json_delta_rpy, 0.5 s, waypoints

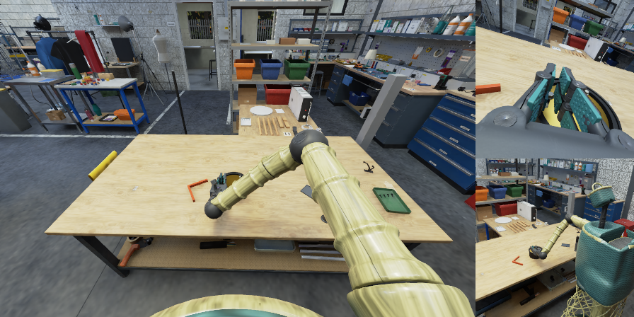R 825 105 127, 99 -8 -13, -8 -100 0, 10. Base. Camera 137 2 807, 79 2 -61, 3 -100 0

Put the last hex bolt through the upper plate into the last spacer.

{"arm": {"position": {"x": 0.1, "y": -0.4, "z": -1.6}, "grip": 0.05}}
